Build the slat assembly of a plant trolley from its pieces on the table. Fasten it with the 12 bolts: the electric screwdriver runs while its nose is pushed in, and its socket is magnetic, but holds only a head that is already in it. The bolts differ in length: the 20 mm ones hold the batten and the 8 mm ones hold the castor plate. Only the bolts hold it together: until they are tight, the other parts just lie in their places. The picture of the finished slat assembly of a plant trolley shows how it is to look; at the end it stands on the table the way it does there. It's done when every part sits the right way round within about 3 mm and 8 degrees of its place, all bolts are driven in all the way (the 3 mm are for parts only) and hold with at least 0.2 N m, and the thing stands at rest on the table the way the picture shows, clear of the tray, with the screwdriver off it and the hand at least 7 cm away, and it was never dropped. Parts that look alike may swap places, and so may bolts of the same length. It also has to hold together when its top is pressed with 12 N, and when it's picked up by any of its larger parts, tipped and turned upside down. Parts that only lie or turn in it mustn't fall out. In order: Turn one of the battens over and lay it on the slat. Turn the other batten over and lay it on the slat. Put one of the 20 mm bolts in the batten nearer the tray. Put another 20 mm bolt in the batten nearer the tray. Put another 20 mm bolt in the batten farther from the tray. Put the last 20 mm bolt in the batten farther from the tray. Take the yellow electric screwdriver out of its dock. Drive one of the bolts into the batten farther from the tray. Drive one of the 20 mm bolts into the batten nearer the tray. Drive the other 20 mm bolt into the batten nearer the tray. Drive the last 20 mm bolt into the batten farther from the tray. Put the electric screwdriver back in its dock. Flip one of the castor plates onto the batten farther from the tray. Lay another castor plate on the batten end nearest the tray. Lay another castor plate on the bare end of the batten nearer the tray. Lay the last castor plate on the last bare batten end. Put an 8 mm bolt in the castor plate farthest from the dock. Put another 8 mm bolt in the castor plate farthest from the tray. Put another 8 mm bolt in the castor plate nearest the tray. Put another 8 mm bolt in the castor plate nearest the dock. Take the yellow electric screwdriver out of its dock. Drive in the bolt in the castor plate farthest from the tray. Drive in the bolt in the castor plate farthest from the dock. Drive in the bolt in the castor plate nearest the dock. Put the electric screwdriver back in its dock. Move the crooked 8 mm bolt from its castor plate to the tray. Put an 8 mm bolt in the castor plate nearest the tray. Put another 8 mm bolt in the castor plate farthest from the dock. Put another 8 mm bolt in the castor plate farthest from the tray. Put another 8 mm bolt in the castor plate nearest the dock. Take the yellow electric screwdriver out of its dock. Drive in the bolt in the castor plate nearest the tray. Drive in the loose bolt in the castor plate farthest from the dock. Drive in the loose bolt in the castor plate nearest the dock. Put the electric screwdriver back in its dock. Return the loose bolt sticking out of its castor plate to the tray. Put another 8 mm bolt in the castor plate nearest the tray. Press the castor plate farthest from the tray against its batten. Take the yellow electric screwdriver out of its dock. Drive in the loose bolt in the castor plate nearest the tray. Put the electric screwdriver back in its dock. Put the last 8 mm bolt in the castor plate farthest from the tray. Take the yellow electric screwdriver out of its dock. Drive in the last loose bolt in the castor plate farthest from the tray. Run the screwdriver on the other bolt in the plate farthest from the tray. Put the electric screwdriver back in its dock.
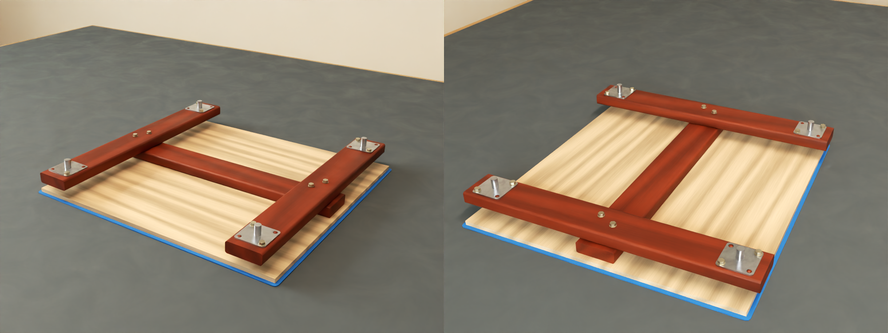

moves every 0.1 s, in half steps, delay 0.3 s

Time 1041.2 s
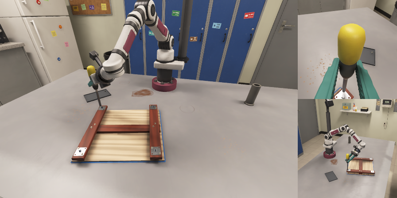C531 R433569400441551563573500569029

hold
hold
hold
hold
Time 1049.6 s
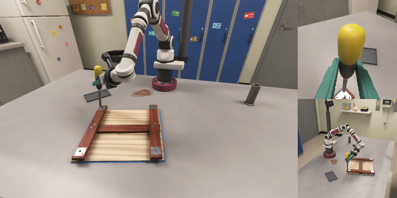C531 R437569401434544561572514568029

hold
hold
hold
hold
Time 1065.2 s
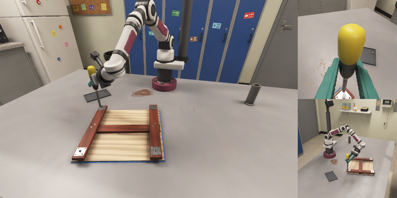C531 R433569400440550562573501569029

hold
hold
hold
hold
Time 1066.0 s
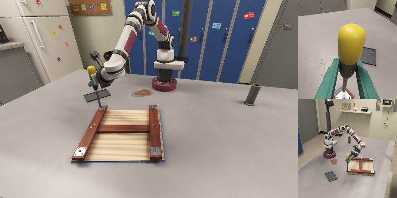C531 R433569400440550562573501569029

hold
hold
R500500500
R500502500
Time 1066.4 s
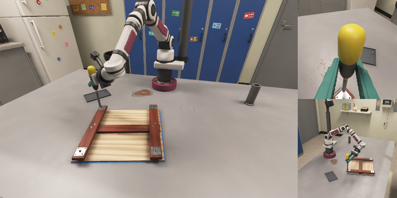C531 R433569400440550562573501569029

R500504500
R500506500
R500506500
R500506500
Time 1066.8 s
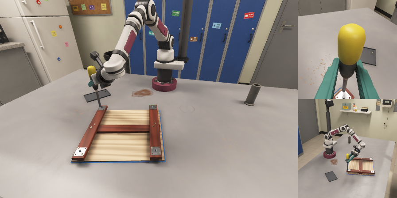C531 R433569400440550562573501569029

R500506500
R498506500
hold
R500506500500500500500
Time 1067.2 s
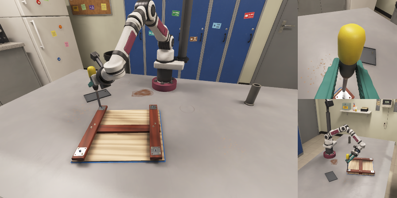C531 R433569400440550562573501569029

hold
hold
R500504500
hold
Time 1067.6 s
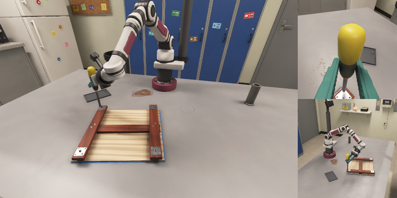C531 R433570399440550563573501569029

R500506500
hold
R498506500
hold
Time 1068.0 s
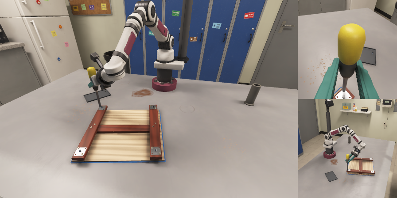C531 R433570399440550563573501569029

R500506500
hold
hold
R500504502
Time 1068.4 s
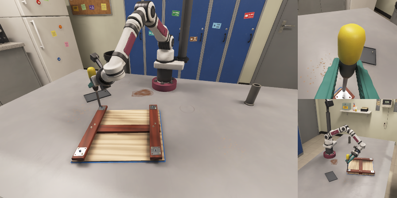C531 R433570399440550563573500569029

hold
R500506502
hold
R498504500
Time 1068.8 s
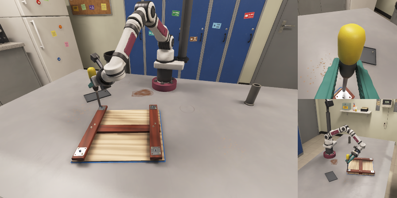C531 R433570399440550563573501569029

R498504500
hold
hold
R500504500
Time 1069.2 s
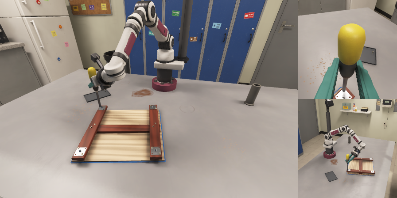C531 R433570399440550563573501569029

hold
hold
hold
hold
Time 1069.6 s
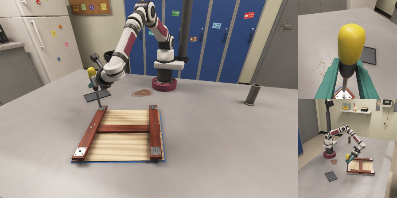C531 R433570399440550563572500569029

hold
hold
hold
hold
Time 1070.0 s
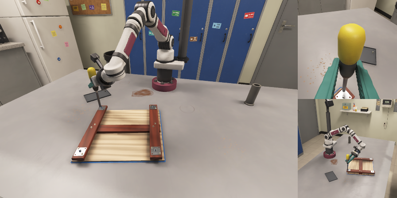C531 R433570399440550563573501569029

hold
hold
hold
hold
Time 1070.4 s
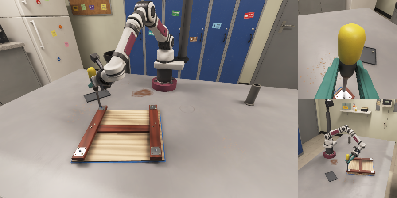C531 R433570399440550563573501569029

hold
hold
hold
hold
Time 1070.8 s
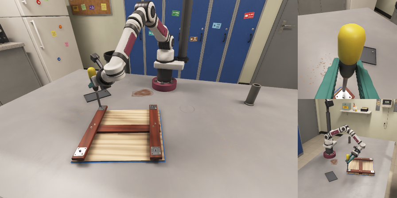C531 R433570399440550563573501569029

hold
hold
hold
hold
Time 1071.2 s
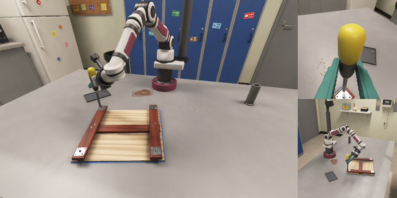C531 R433570399440550563573501569029

hold
hold
hold
hold
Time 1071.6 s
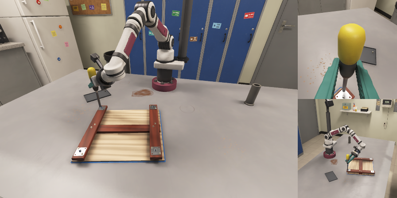C531 R433570399440550563573501569029

hold
hold
hold
hold
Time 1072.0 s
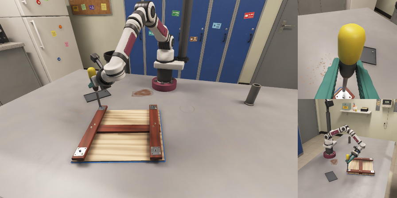C531 R433570399440550563573501569029

hold
hold
hold
hold
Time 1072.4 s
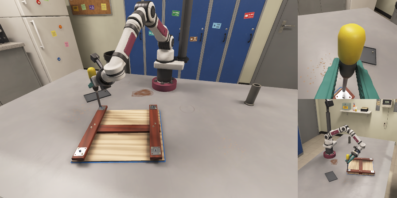C531 R433570399440550563573501569029

hold
hold
hold
hold
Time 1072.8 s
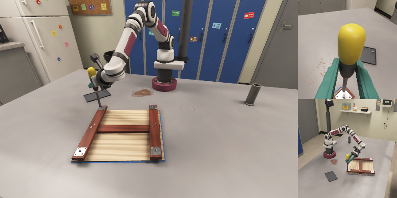C531 R433570399440550563573501569029

hold
hold
hold
hold
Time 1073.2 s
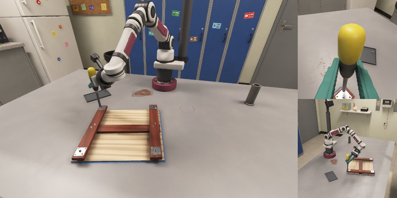C531 R433570399440550563573501569029

hold
hold
hold
hold
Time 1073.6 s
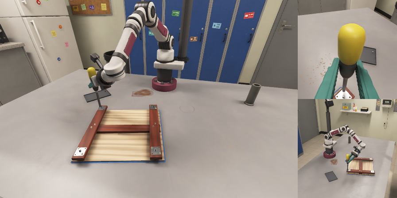C531 R433570399440550563573501569029

hold
hold
hold
hold
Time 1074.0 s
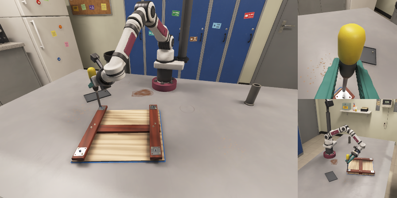C531 R433570399440550563573501569029

hold
R500500500
R500496500
R500488498
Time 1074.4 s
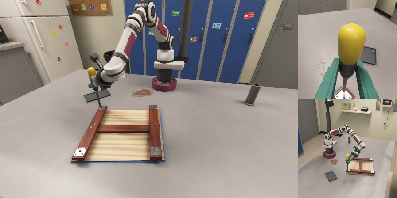C531 R433570399440550563573501569029

R499482490500496500500
R498472476500488500500
R499470458500480500500
R500472440498470500500
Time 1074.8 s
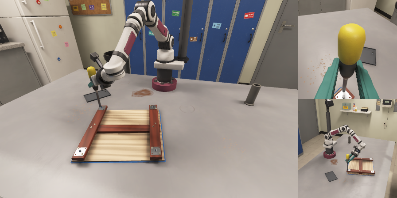C531 R433569399440550563572501569029

R500476418498460500500
R501480400500452500500
R504482385500448500500
R504488379500446500500
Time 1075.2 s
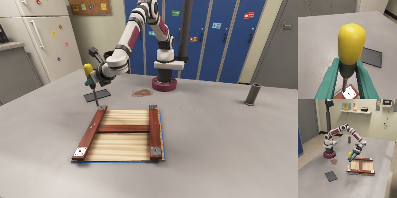C531 R433563389430550551559501581029

R504492379498444500500
R506492381498442502500
R508494383498442502500
R512500383498444500500
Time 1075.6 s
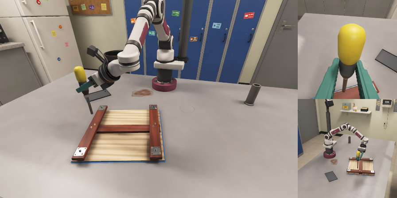C531 R433560368418550527531500595029

R512506389500448498500
R513510403500454500500
R511514423498462500500
R508514443498472500500
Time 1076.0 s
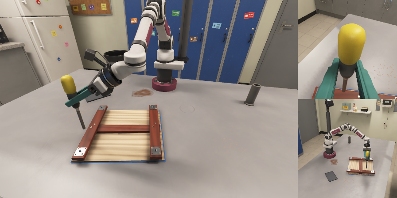C531 R435560343414550492491500600029

R504514464498482500500
R503512482498490500500
R500508494
R500504498
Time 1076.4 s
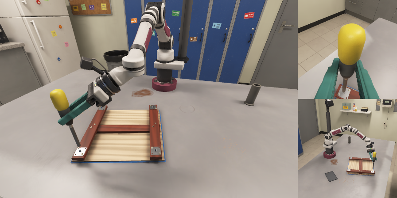C531 R437563325420550468463500593029

hold
hold
hold
hold
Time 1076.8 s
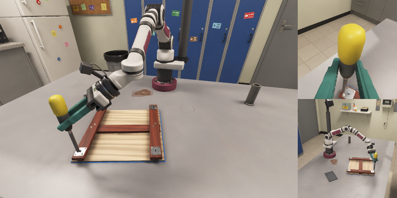C531 R437564323421550465461501592029

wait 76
R502500502
R504504502
R504508504
R504508504
R506508502
R506508502
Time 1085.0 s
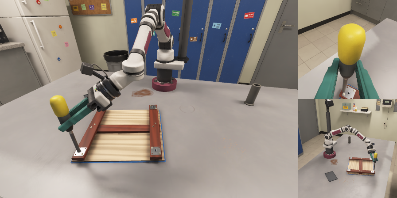C531 R438565324421550465461501592029

R502508502
R500506502
R500504500
R500502500
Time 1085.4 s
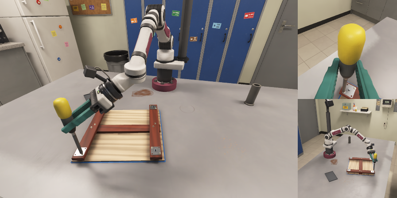C531 R439567324421550465461501592029

R500502500
R500502500
R500504498
hold
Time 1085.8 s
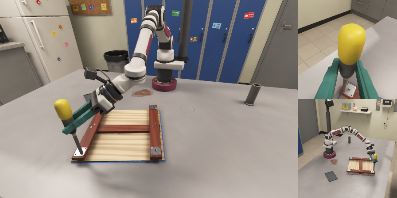C531 R439568324421550465461501592029

R500506500
R500508502
R500510502
R498510500
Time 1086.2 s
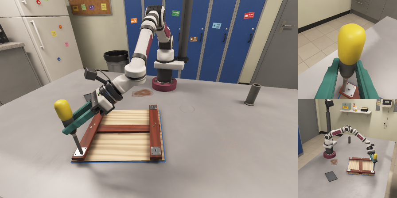C531 R439568324421550466461501592029

hold
R500506500
hold
R498506502
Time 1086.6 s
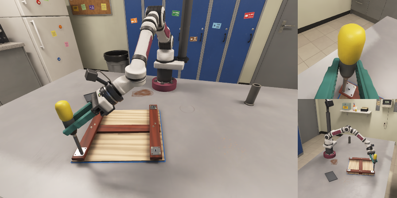C531 R439569324421550465461501592029

R498508502
hold
hold
R500506500
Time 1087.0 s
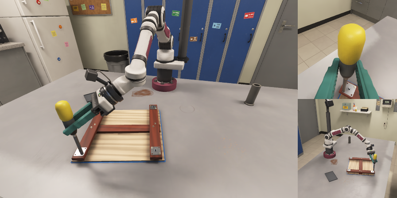C531 R439570325421550465460501592029

hold
hold
R500508500
hold
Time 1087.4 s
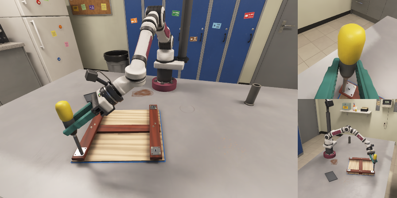C531 R439570324420550465461501592029

hold
hold
hold
R500508498
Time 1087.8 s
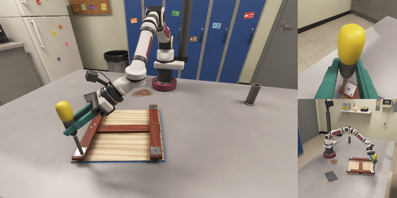C531 R439570324420550465461501592029

R500508500
hold
hold
hold
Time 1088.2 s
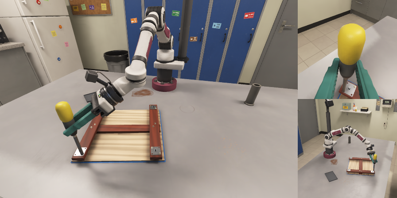C531 R439570324420550466461501592029

R500508500
hold
hold
hold
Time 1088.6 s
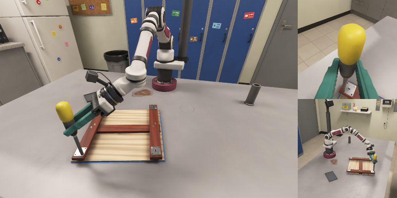C531 R439570324420550465461501592029

hold
hold
hold
hold
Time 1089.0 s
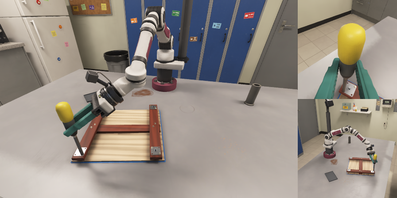C531 R439570324421550465460501592029

hold
hold
hold
hold
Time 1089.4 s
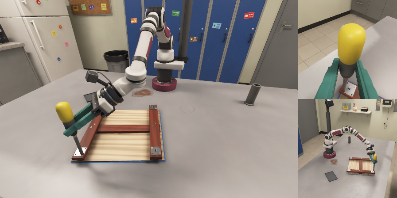C531 R439570324420550465461501592029

hold
hold
R498504500
R498500500
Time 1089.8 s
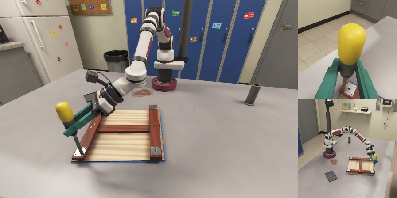C531 R439570324420550465461501592029

R498490502
R496480506
R487474515
R480482523
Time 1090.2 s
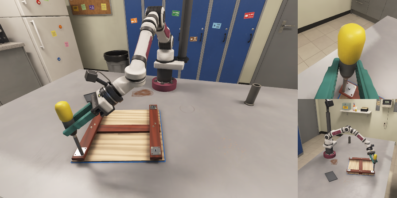C531 R439570324421550465460501592029

R476494524
R475506522
R483512513
R492516505
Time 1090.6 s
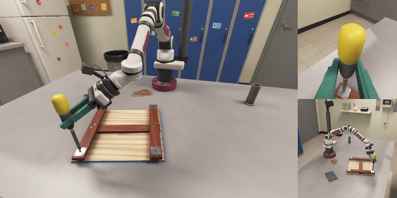C531 R436566328421550465460501592029

R496512502
R498508502
R500508502
R502510502
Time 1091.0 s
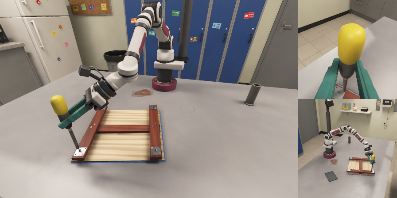C531 R432569330421550465461501592029

R502512502
R500512502
R500510500502500498500
hold
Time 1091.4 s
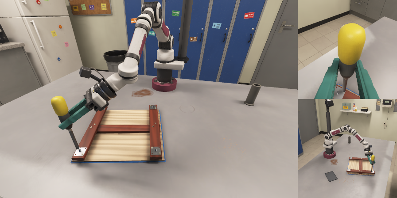C531 R432570330420549465461501592029

R500510500
hold
R498510500
hold
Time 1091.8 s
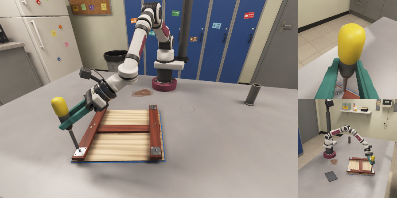C531 R433570330421550465460501592029

hold
hold
hold
hold
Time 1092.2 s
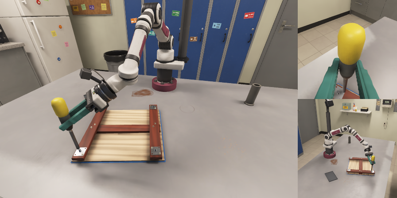C531 R432570330421549465460500592029

hold
hold
hold
hold
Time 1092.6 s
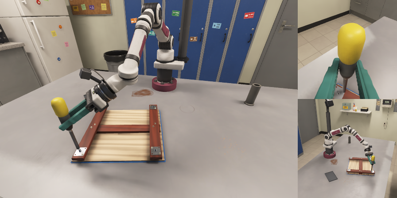C531 R432570330420550465461500592029

hold
hold
hold
hold
